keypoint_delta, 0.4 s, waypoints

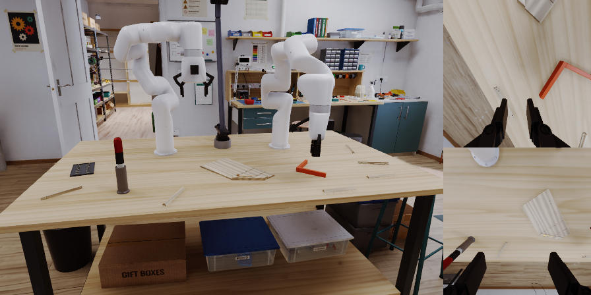R -117 135 1216, 0 100 0, 98 0 17, 89. L 372 333 1060, 0 100 1, 17 -1 99, 30. Camera 1245, 0 30 96, 100 0 0

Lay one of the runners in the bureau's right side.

R500500500 L564583439478500496521499498
